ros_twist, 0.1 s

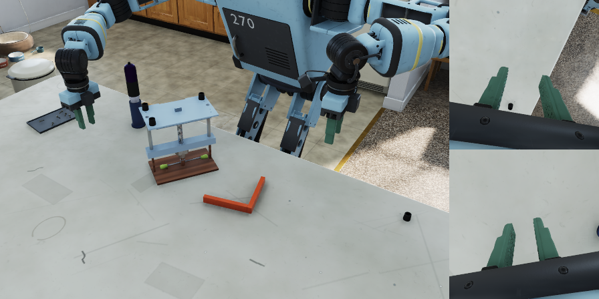R 601 -280 61, 0 0 -100, -100 -8 0, 27. L 342 424 189, 0 -1 -100, -98 -20 0, 44. Base. Camera 1160 797 762, -61 -54 -58, -66 75 -1

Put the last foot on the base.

right_twist: {linear: {x: 0.000, y: 0.000, z: 0.000}, angular: {x: 0.00, y: 0.00, z: 0.00}}
right_gripper: {position: 0.027}
left_twist: {linear: {x: -0.044, y: 0.209, z: -0.073}, angular: {x: -0.04, y: 0.00, z: -0.02}}
left_gripper: {position: 0.044}
cmd_vel: {linear: {x: 0.000, y: 0.000}, angular: {z: 0.00}}
